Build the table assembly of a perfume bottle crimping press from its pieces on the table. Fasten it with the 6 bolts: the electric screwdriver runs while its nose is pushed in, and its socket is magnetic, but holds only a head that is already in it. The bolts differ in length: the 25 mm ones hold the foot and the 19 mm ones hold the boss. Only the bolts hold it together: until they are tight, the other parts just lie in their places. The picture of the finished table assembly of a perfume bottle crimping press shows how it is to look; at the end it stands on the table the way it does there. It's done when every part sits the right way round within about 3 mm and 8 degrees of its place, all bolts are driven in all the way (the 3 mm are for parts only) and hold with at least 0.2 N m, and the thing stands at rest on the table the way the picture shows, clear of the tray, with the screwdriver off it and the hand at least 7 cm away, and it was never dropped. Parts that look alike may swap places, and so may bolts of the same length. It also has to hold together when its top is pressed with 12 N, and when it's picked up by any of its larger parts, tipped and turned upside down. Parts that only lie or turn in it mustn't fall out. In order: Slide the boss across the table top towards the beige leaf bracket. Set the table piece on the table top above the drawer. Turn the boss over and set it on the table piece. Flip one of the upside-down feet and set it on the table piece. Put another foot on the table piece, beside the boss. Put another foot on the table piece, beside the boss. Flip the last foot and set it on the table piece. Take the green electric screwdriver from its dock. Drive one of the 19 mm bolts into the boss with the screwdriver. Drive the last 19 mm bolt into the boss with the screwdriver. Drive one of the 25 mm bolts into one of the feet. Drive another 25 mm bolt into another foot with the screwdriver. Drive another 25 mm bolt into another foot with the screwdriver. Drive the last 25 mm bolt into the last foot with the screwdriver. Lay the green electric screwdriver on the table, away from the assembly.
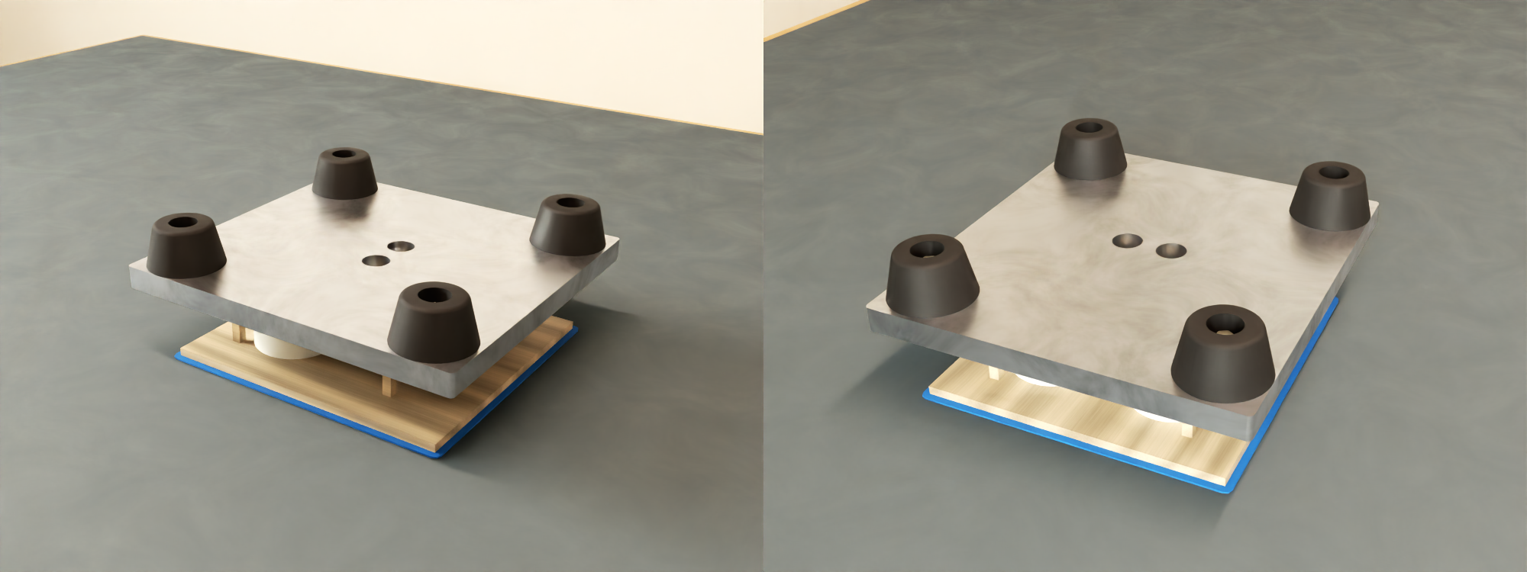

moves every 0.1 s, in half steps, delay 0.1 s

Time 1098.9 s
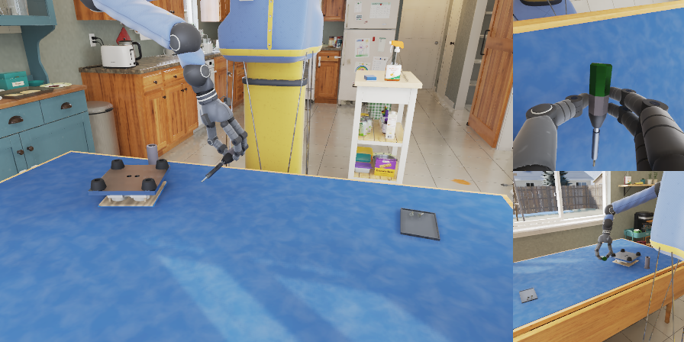C522 R476595520538593502571472436026t500475676i515523678m485523677e361477586

R416476495485548483500e391526612
R418474492485548483500
R418474492485548483500
R419472490486546481500e425524616
R418474492488544475500
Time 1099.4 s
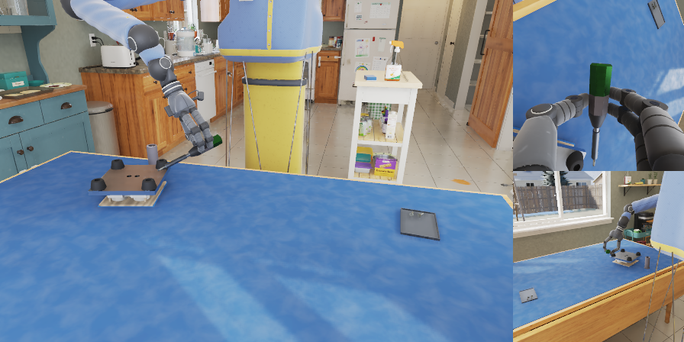C522 R453588516546584471531454417026t500475676i515523678m485523677e336484616

R419474490489540470500e441522614
R416476491492536465500
R418474489493532461500
R418476492493528457500
R421476492496526453500e472524593
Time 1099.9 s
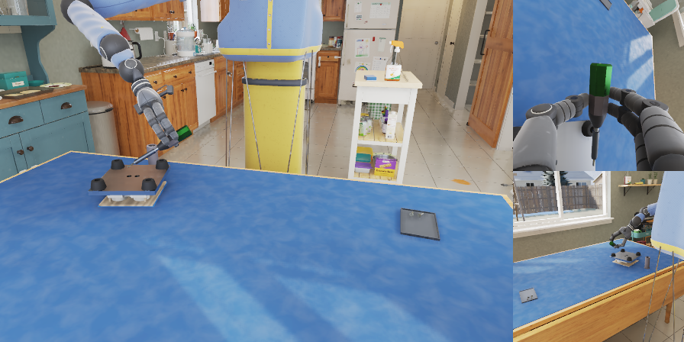C522 R431581512554566449486446417026t500475676i515523678m485523677e323490645

R421476492494524452500
R422476490494524452500
R420476489494526452500
R420476489494526452500e497532557
R421478492496526453500
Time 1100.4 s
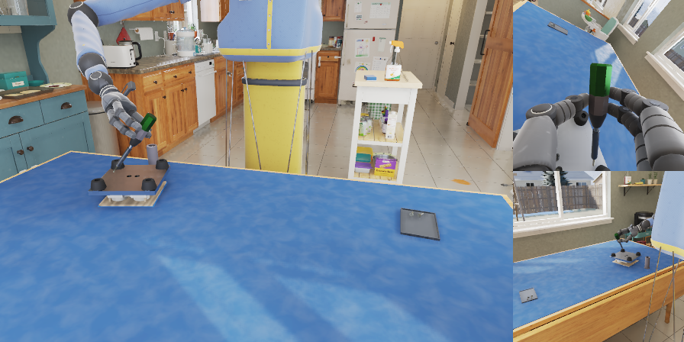C522 R409574509564538433446459426026t500475676i515523678m485523677e320496664

R422478490496526453500
R424476491494526452500
R426474491494526452500
R431476491495526455500e512542525
R437482493496524461500
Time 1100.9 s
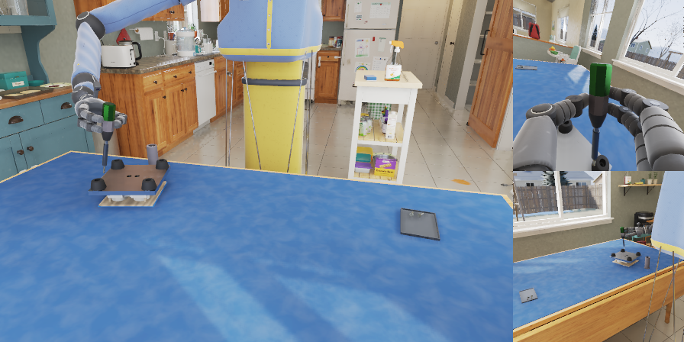C522 R387568505556509418419488443026t500475676i515524678m485523677e321506674

R460500494495516475500
R487516498498508489500
R501514498
R506504499
hold
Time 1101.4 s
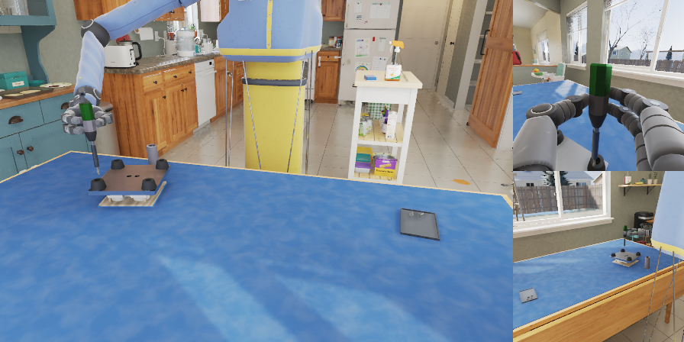C522 R379569504549499413413500451026t500475676i515524678m485523677e323511675

hold
hold
hold
hold
hold
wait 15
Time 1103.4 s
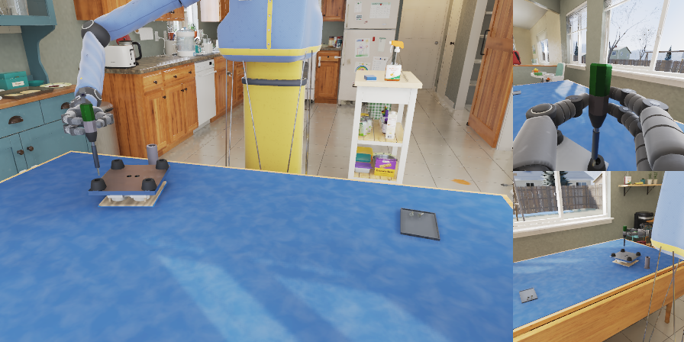C522 R379569504549499413413500451026t500475676i515524678m485523677e324511675

hold
hold
hold
hold
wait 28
R502496497
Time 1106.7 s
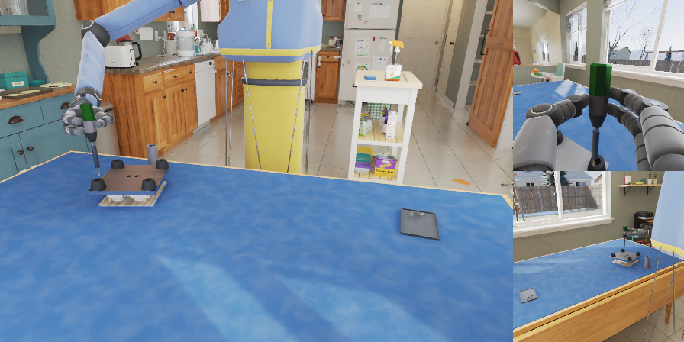C522 R379569504549499413413500451026t500475676i515524678m485523677e324511675

R501498491
R501500491
R501500491
R501498491
R503498492
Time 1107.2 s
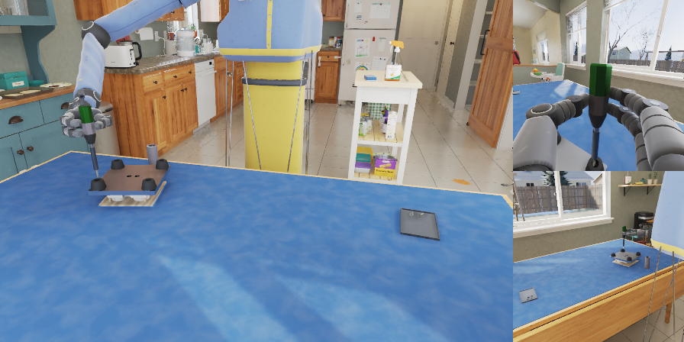C522 R379570501549499413413500451026t500475676i515524678m485523677e324513673

R503498492
R505500493
R503502495
R503506499
R502506501
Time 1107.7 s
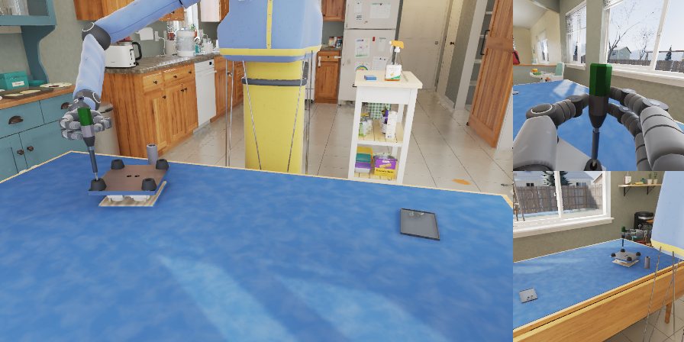C522 R379572500549499413413500451026t500475676i515524678m485523677e325514671

R502504501
hold
R503496502
hold
hold
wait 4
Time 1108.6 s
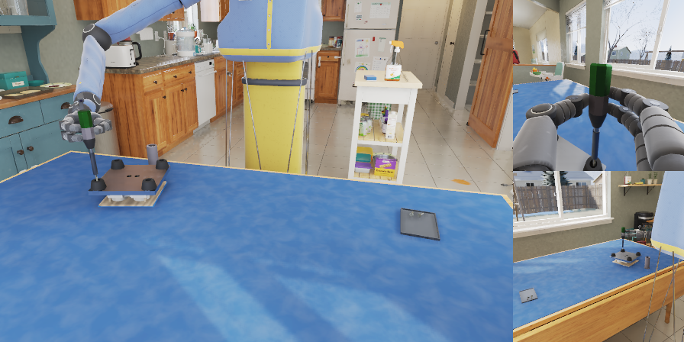C522 R379573500549499413413500451026t500475676i515524678m485523677e326515671

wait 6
R502498504
R502502504
R502502504
R503502502
R502502501
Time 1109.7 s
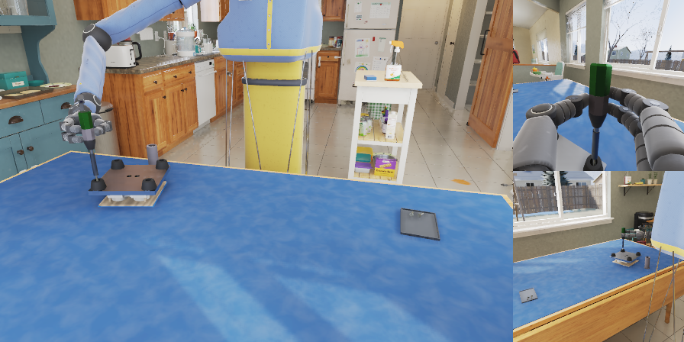C522 R379574500549499413413500451026t500475676i515524678m485523677e326516671

R502502501
R503502502
R503504502
R502506501
R502506501
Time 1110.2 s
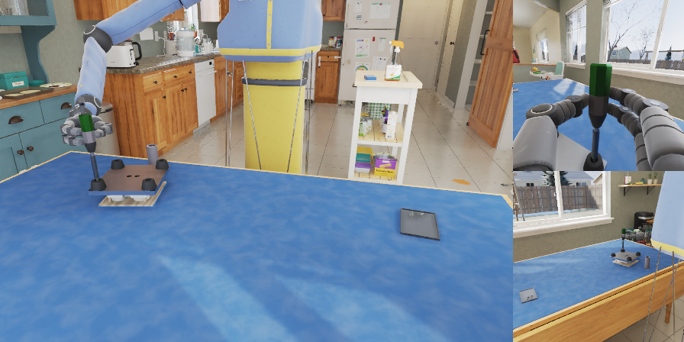C522 R379576500549499413413500451026t500475676i515524678m485523677e327517671

R502506501
R503504499
R503504499
R503502502
R503500502
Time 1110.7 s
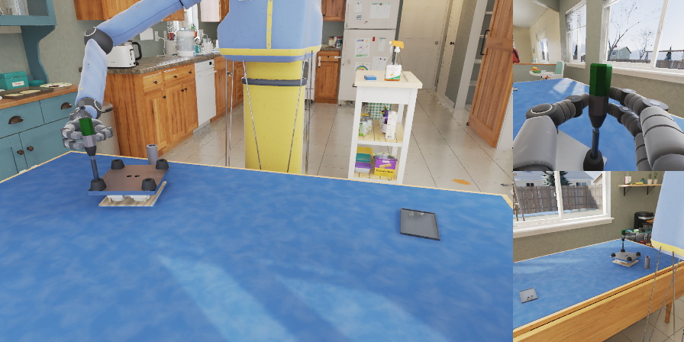C522 R379579500549499413413500451026t500475676i515524678m485523677e328518670

R503498502e503500492
R502500501
R502502501
R504504501
R502496501
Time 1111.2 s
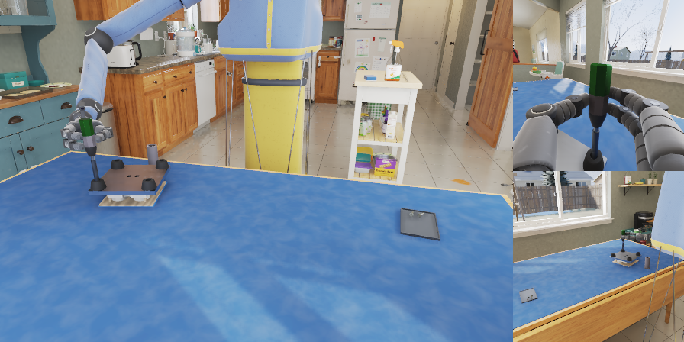C522 R379579500549499413413500451026t500475676i515524678m485523677e328518670

hold
R501496503
R503496502
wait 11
R502500501
R502502501
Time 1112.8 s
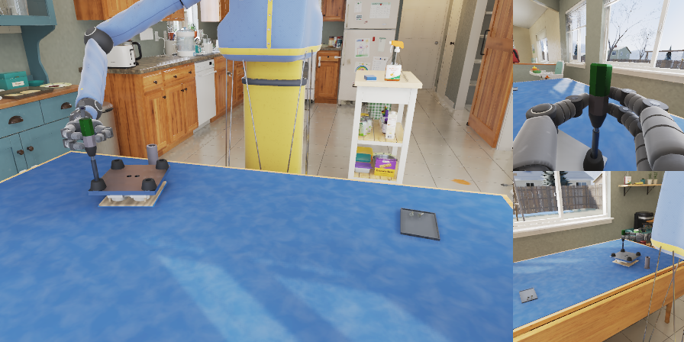C522 R379579500549499413413500451026t500475676i515524678m485523677e328518670

R503504502
R503504502
R502504501
R502504501
hold
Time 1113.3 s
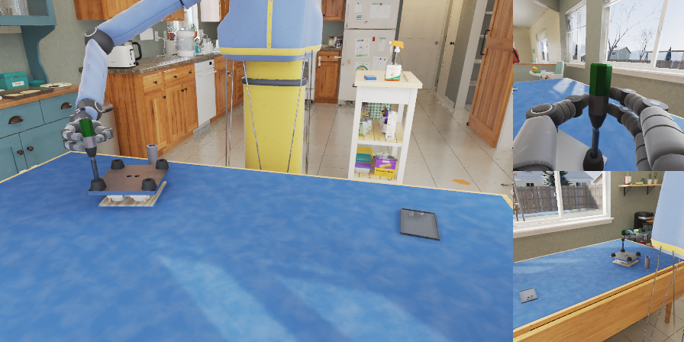C522 R379579500549499413413500451026t500475676i515524678m485523677e328519669

R502504504
hold
hold
R503504502
hold
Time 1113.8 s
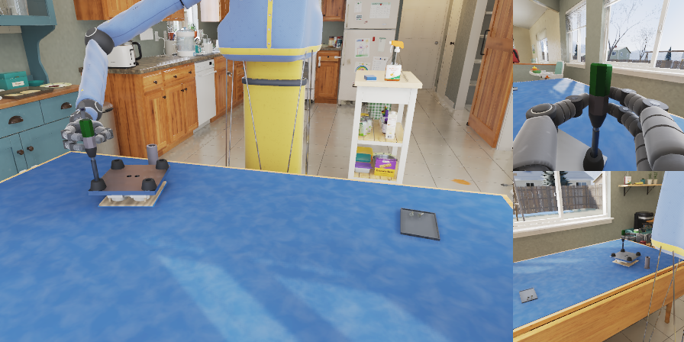C522 R379580500549499413413500451026t500475676i515524678m485523677e328519669

hold
R501504503
hold
hold
hold
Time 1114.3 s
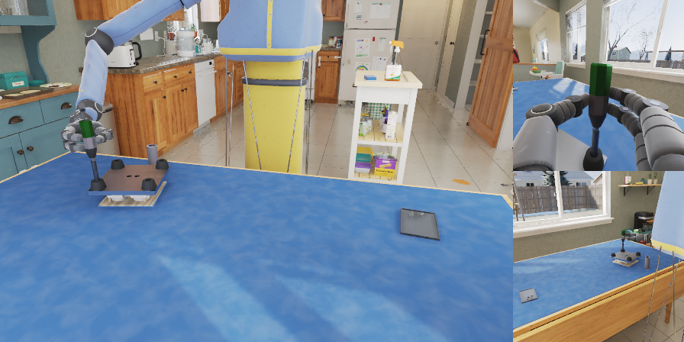C522 R379580500549499413413500451026t500475676i515524678m485523677e328519669

hold
hold
hold
hold
hold
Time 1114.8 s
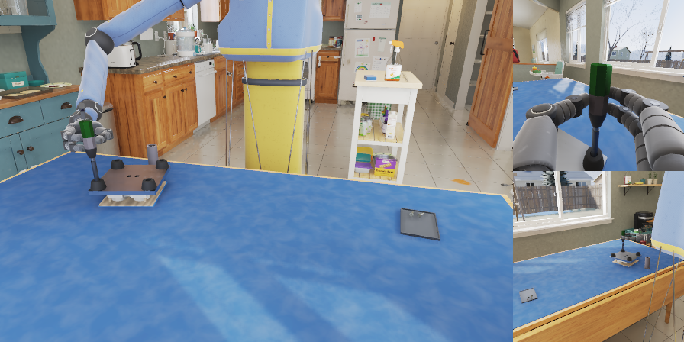C522 R379580500549499413413500451026t500475676i515524678m485523677e328519669

hold
R503502502
hold
R502504504
hold
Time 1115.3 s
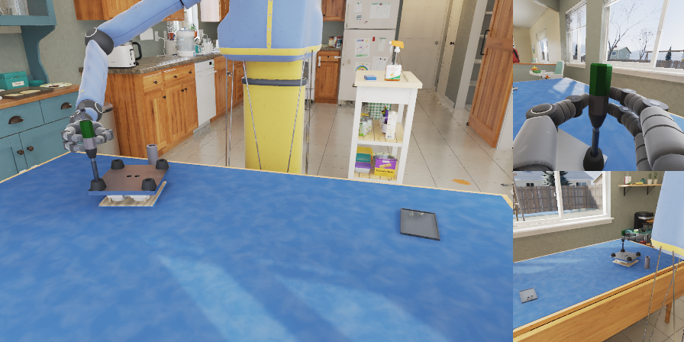C522 R379580500549499413413500451026t500475676i515524678m485523677e328519669

hold
hold
hold
hold
R503502502
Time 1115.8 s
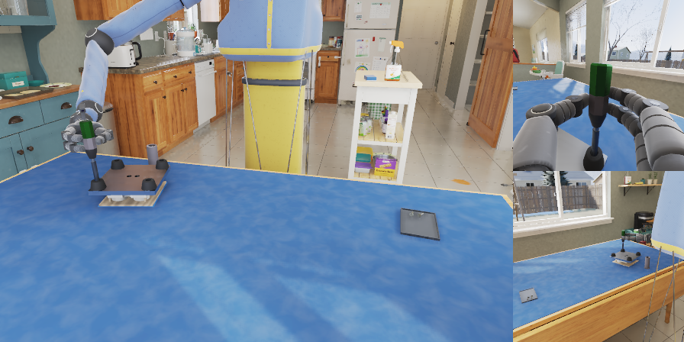C522 R379581500549499413413500451026t500475676i515524678m485523677e328519669

R503504502
hold
hold
R501502503
hold
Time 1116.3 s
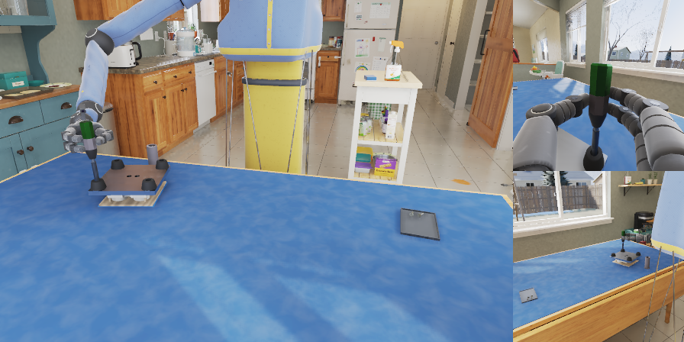C522 R379581500549499413413500451026t500477675i515525679m485525678e329519669

R499502502i500473488m500475489
R502504501i500473489m500476490
R503504502m500477491
Ri500474490
hold
R503504502
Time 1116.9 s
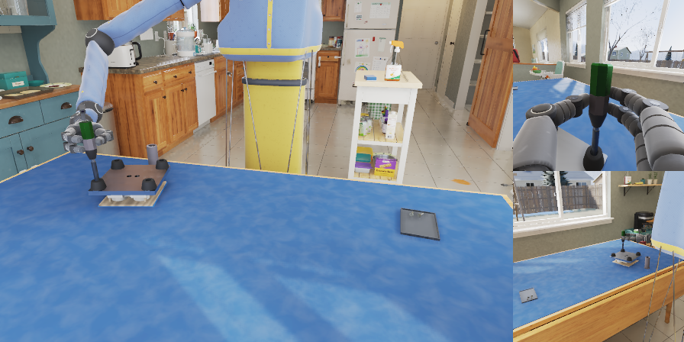C522 R379581500549499413413500451026t500476675i515524678m485523678e329520669

hold
hold
R502504504
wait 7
R503502502
R502490501
R502478501
R501470503
R501456503
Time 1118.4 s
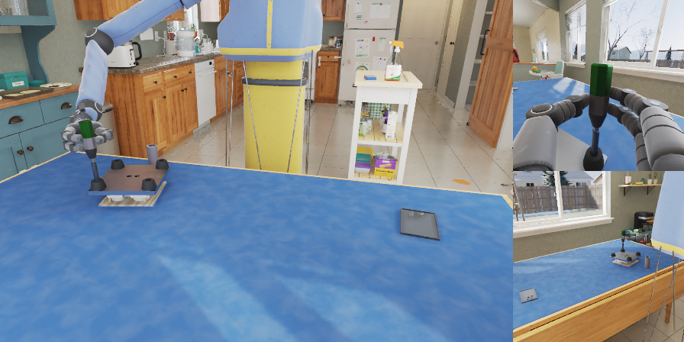C522 R379580500549500413413501451026t500476675i515524678m485524678e328518670

R501446503e487474505
R504444501
R503462502
hold
R503496499
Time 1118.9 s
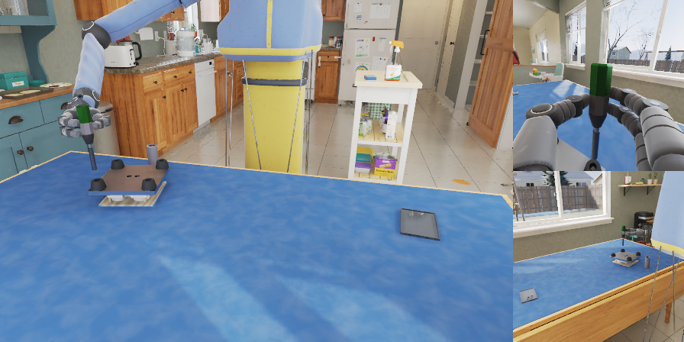C522 R378569500549500413413500451026t500476675i515524678m485524678e325513672

R503496499
hold
hold
hold
hold
hold
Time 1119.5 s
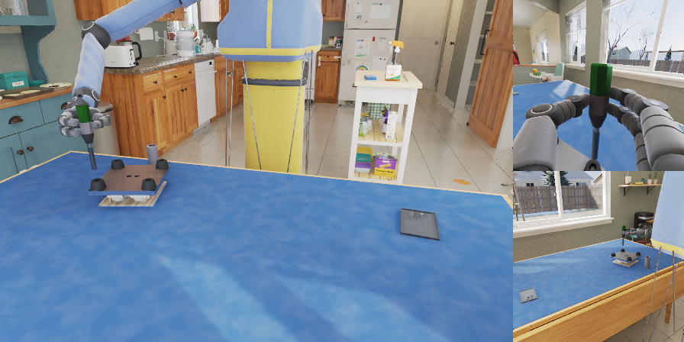C522 R378569500549499413413500451026t500476675i515524678m485524678e325513672

hold
hold
hold
hold
hold
hold
Ri500474489
hold
Rm500477491
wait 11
Rt500528488
hold
hold
hold
hold
hold
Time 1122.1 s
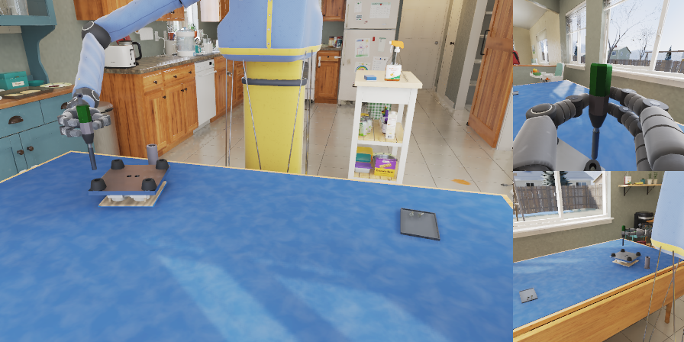C522 R378569500549499413413500451026t500476676i515524678m485523678e325513672

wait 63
B500502500
B500509500
B501519500
B502528500
B502537500
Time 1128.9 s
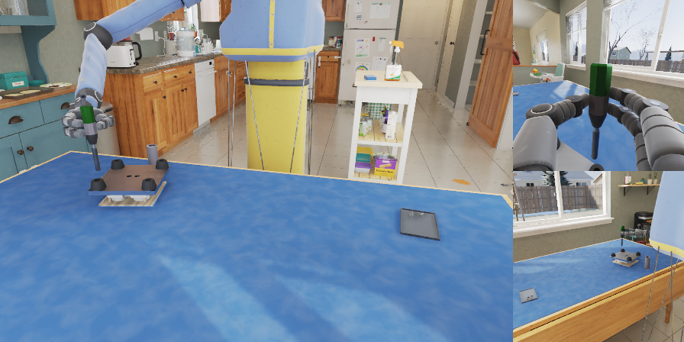C522 R385569498549499413413500451026t500476676i515524678m485523678e332513670

B502546499
B502553499
B502559500
B503564500
B503567500
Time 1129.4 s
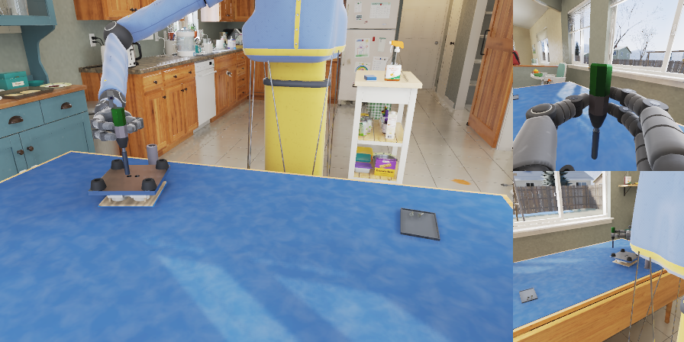C522 R413569488549499413413500451026t500476676i515524678m485523678e359513661

B503569500
B503570500
B503568499
B503565499
Rm500477490 B503561500
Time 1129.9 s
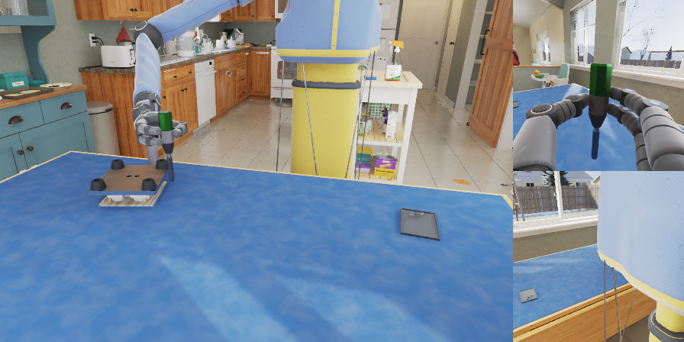C522 R447569477548500413413500452026t500476676i515524678m485523678e394513649

B502556500
B502549500
Rm500477491 B502541500
Ri500475490 B501533500
B501523500
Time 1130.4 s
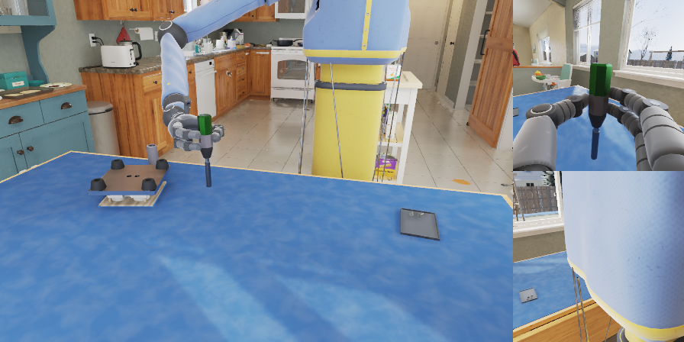C522 R470569469548500412412500452026t500475676i515523678m485523677e417513641

B501513500
hold
hold
hold
hold
